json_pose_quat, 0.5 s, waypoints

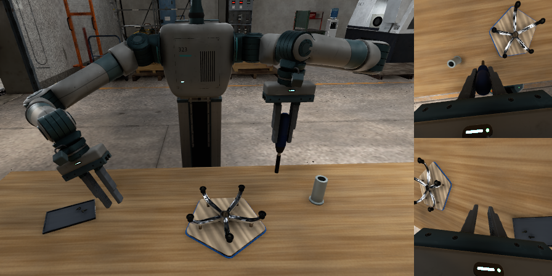R 616 -251 96, 8 40 -91, 5 -91 -40, 28. L 530 253 246, 0 0 -100, 0 -100 0, 31. Camera 1173 22 586, -89 1 -46, 2 100 -1
{"right": {"position": [0.616, -0.251, 0.096], "rotation": [0.206, -0.977, -0.018, -0.046], "gripper": 0.028}, "left": {"position": [0.530, 0.253, 0.246], "rotation": [0.001, 1.000, 0.001, 0.002], "gripper": 0.031}}

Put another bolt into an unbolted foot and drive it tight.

{"right": {"position": [0.580, -0.358, 0.070], "rotation": [0.053, -0.977, 0.208, 0.000]}, "left": {"position": [0.529, 0.253, 0.247], "rotation": [0.003, 1.000, 0.001, 0.000], "gripper": 0.015}}
